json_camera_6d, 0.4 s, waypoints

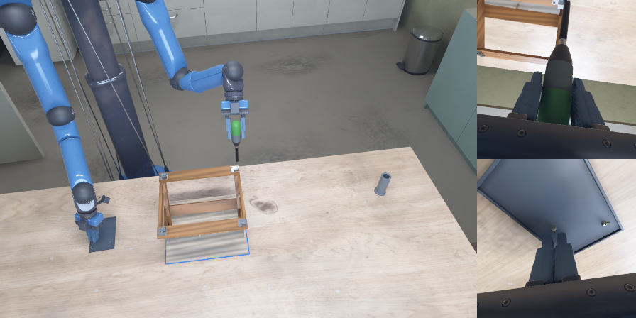R -566 307 1449, -6 83 55, 95 22 -23, 6. L -8 -84 1320, 5 99 13, 100 -5 1, 38. Base. Camera 2051, -3 -67 -74
{"right": {"position": [-0.566, 0.307, 1.449], "rotation": [0.314, -0.512, 0.799, 0.948, 0.218, -0.233], "gripper": 0.006}, "left": {"position": [-0.008, -0.084, 1.320], "rotation": [-0.013, -0.128, 0.992, 0.999, -0.051, 0.006], "gripper": 0.038}, "base": [0.000, 0.000, 0.000]}

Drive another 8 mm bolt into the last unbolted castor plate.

{"right": {"position": [-0.566, 0.307, 1.449], "rotation": [0.314, -0.512, 0.799, 0.948, 0.218, -0.233], "gripper": 0.008}, "left": {"position": [-0.008, -0.086, 1.317], "rotation": [-0.012, -0.128, 0.992, 0.999, -0.050, 0.006], "gripper": 0.029}, "base": [0.000, 0.000, 0.000]}
